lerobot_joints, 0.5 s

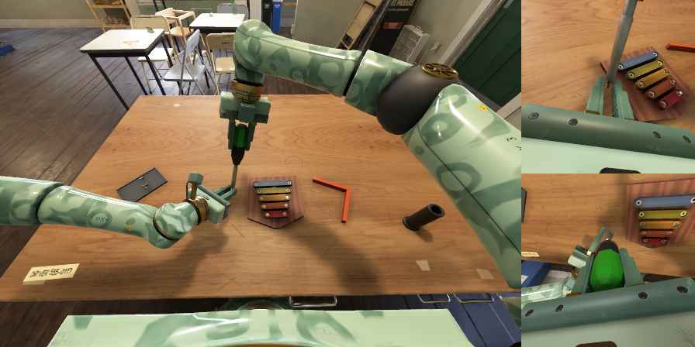R joints 102 2 -89 62 147 -110 85, 505 52 220, -30 21 -93, 14 -96 -26, 34. L joints 83 47 -121 129 -2 -62 -66, 451 89 77, 71 -50 -50, -57 -82 0, 13. Torso joints 276. Base. Camera 166 -1 543, 60 -1 -80, -1 -100 0
{"right_j1.pos": 101.7, "right_j2.pos": 2.3, "right_j3.pos": -88.7, "right_j4.pos": 61.8, "right_j5.pos": 147.3, "right_j6.pos": -109.9, "right_j7.pos": 85.3, "right_grip.pos": 31, "left_j1.pos": 82.8, "left_j2.pos": 46.6, "left_j3.pos": -120.8, "left_j4.pos": 129.3, "left_j5.pos": -1.9, "left_j6.pos": -62.1, "left_j7.pos": -65.6, "left_grip.pos": 11, "t1.pos": 276.2, "forward.pos": 0.0, "left.pos": 0.0, "turn_left.pos": 0.0}

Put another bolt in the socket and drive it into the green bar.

{"right_j1.pos": 103.3, "right_j2.pos": 2.5, "right_j3.pos": -88.4, "right_j4.pos": 61.0, "right_j5.pos": 149.3, "right_j6.pos": -111.7, "right_j7.pos": 85.7, "right_grip.pos": 0, "left_j1.pos": 82.8, "left_j2.pos": 47.4, "left_j3.pos": -121.0, "left_j4.pos": 130.2, "left_j5.pos": -2.1, "left_j6.pos": -62.4, "left_j7.pos": -65.7, "left_grip.pos": 11, "t1.pos": 276.3, "forward.pos": 0.0, "left.pos": 0.0, "turn_left.pos": 0.0}
